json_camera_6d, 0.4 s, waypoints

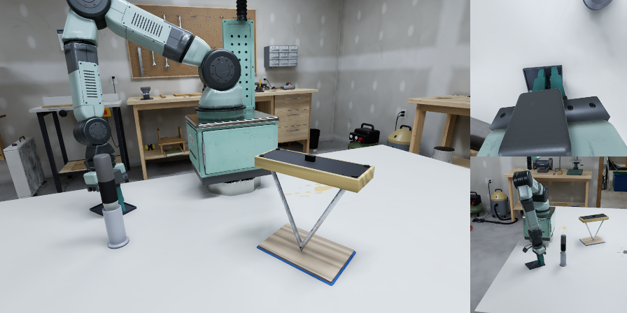R -333 149 741, 19 96 22, -46 28 -84, 13. Camera 370, -4 -95 -30
{"arm": {"position": [-0.333, 0.149, 0.741], "rotation": [0.866, -0.059, -0.497, -0.463, 0.284, -0.840], "gripper": 0.013}}

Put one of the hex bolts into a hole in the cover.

{"arm": {"position": [-0.333, 0.150, 0.742], "rotation": [0.866, -0.060, -0.497, -0.462, 0.285, -0.840], "gripper": 0.000}}
